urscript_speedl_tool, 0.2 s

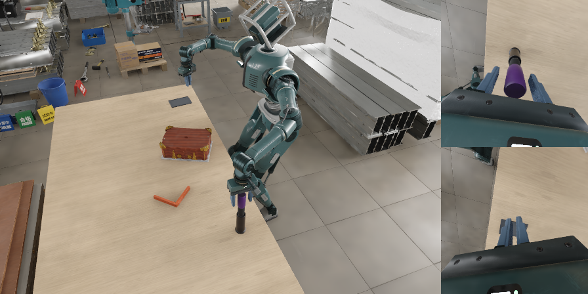R -219 963 1756, 0 100 0, -67 0 -74, 9. L 69 988 827, 0 100 0, -94 0 -33, 62. Base. Camera 1185, -1 65 76, 100 2 0

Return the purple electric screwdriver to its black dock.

speedl(in_tool([0.000, 0.000, 0.000, 0.00, 0.00, 0.00]), a=5) # right
rq_move(233) # right
speedl(in_tool([0.002, 0.004, -0.172, 0.00, 0.00, 0.00]), a=5) # left
rq_move(110) # left
set_base([0.000, 0.000, 0.00])
